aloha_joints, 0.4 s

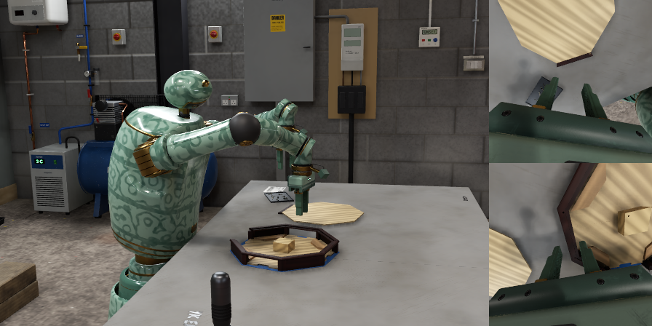R joints 127 12 -117 88 136 -83 106, 548 -43 855, -1 -1 -100, -26 -96 1, 33. L joints 103 66 -68 123 150 -135 64, 441 299 934, 0 -1 -100, -71 -71 1, 44. Torso joints 178. Base. Camera 797 -1869 1373, -23 95 -19, 97 23 -2
[1.794, 1.160, -1.184, 2.152, 2.622, -2.362, 1.110, 0.40, 2.223, 0.217, -2.043, 1.544, 2.375, -1.447, 1.854, 0.30, 0.178, 0.000, 0.000, 0.000]

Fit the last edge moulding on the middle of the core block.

[1.792, 1.161, -1.183, 2.152, 2.620, -2.361, 1.107, 0.40, 2.223, 0.215, -2.043, 1.542, 2.376, -1.448, 1.855, 0.30, 0.178, 0.000, 0.039, -0.050]
